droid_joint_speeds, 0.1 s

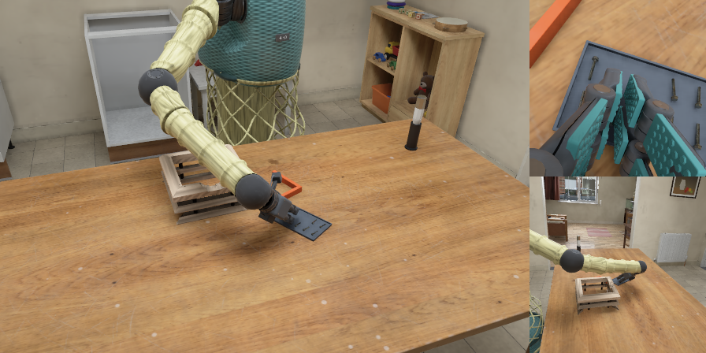R joints 68 44 98 60 -55 -86 -106, 832 -318 33, -29 65 -70, 91 41 0, 6. Torso joints 671. Base. Camera 1705 -862 816, -74 39 -54, 46 89 1

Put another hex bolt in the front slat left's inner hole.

[0.03, 0.03, 0.00, 0.05, 0.01, -0.01, 0.03, 1.00, 0.000, 0.000, 0.000, 0.00]
